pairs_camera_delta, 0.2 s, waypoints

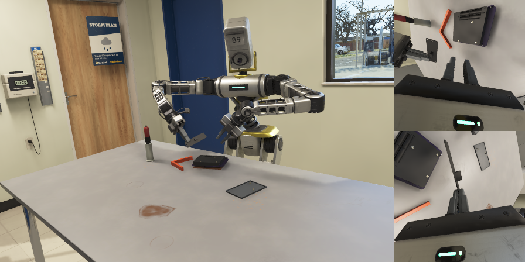R -45 45 1488, 55 80 -26, 22 -44 -87, 1. L 115 39 1456, -52 66 54, 67 71 -22, 20. Base. Camera 549, -9 -97 -23

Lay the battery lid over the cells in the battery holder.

R: position x=+52 y=+8 z=-19 rotation rx=-7.4 ry=-12.3 rz=+0.3 grip=-1 | L: position x=+0 y=+0 z=+0 rotation rx=-0.1 ry=+0.0 rz=+0.0 | base forward=+0 left=+0 turn_left=+0.0
